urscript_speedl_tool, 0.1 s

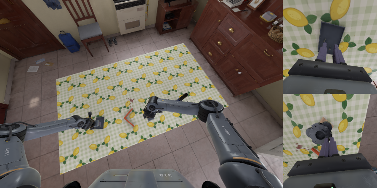R 59 840 119, 0 100 2, 39 1 -92, 6. L -411 939 59, 0 100 5, 100 0 9, 23. Base. Head 0 69. Camera 984, 0 93 36, 100 0 0

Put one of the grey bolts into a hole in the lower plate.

speedl(in_tool([-0.005, 0.009, 0.029, 0.24, 0.04, 0.00]), a=5) # right
rq_move(255) # right
speedl(in_tool([0.000, 0.000, 0.000, 0.00, 0.00, 0.00]), a=5) # left
rq_move(191) # left
set_base([0.000, 0.000, 0.00])
set_head([0.00, 0.00])
